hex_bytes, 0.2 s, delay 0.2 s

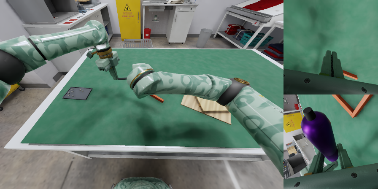R -19 294 354, -12 59 80, 9 80 -59, 31. L -147 339 414, 15 99 -7, 41 0 91, 2. Base. Head 0 50. Camera 455, 0 76 65, 100 0 0

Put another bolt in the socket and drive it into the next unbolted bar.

80081680D800800800FEE800800800800800800FFF800800800800800
